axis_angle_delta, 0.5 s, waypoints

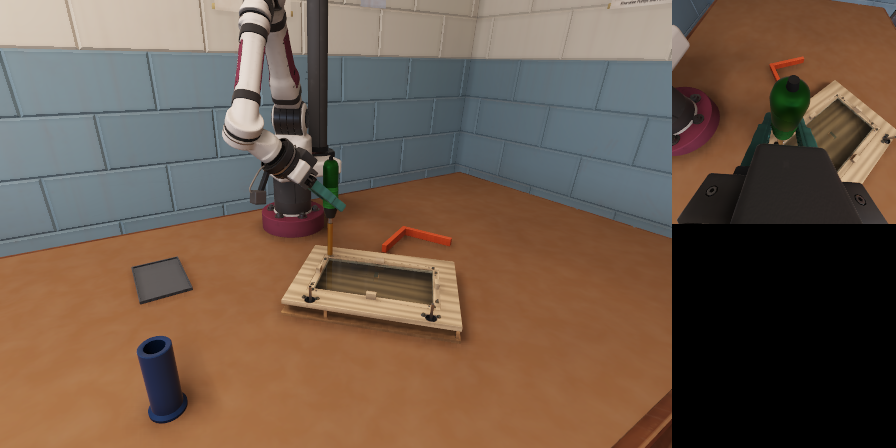R 257 -25 156, -2 74 -67, 100 3 0, 31. Camera 873 -397 426, -78 48 -40, 52 86 2

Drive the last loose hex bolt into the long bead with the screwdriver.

position: 0.0 -0.1 -0.5; rotation: -0.03 -0.14 -0.99 0.6; gripper: 0.0
